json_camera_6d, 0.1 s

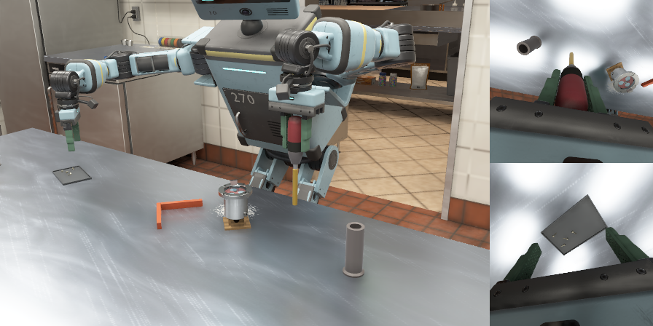R -576 -69 1737, 3 94 34, 14 33 -93, 105. L 111 -41 1116, 2 94 34, -80 -19 57, 36. Base. Camera 630, -3 -94 -34
{"right": {"position": [-0.576, -0.069, 1.737], "rotation": [0.989, -0.077, 0.125, 0.143, 0.329, -0.933], "gripper": 0.105}, "left": {"position": [0.111, -0.041, 1.116], "rotation": [-0.599, 0.286, -0.748, -0.801, -0.186, 0.570], "gripper": 0.036}, "base": [0.000, 0.000, 0.000]}

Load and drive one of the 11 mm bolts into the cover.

{"right": {"position": [-0.583, -0.068, 1.742], "rotation": [0.989, 0.021, -0.145, -0.143, 0.338, -0.930], "gripper": 0.071}, "left": {"position": [0.111, -0.042, 1.116], "rotation": [-0.599, 0.286, -0.748, -0.801, -0.185, 0.570], "gripper": 0.026}, "base": [0.000, 0.000, 0.000]}
